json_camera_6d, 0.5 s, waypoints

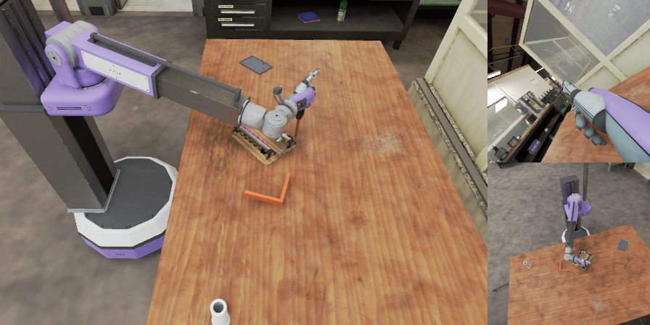R 193 -284 1096, -5 -74 67, 100 -8 -2, 0, tips 65 95 80, 22 31 65, 5 29 67, -11 29 68, -28 37 72. Base. Camera 1655, 0 -66 -75
{"arm": {"position": [0.193, -0.284, 1.096], "rotation": [-0.069, -0.665, -0.743, 0.996, -0.085, -0.016], "gripper": 0.000, "thumb": [0.065, 0.095, 0.080], "index": [0.022, 0.031, 0.065], "middle": [0.005, 0.029, 0.067], "ring": [-0.011, 0.029, 0.068], "little": [-0.028, 0.037, 0.072]}, "base": [0.000, 0.000, 0.000]}

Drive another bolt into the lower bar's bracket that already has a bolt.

{"arm": {"position": [0.193, -0.280, 1.102], "rotation": [-0.069, -0.670, -0.739, 0.996, -0.086, -0.016], "gripper": 0.000, "thumb": [0.065, 0.096, 0.080], "index": [0.022, 0.032, 0.060], "middle": [0.005, 0.031, 0.060], "ring": [-0.012, 0.030, 0.062], "little": [-0.028, 0.036, 0.069]}, "base": [0.000, 0.000, 0.000]}
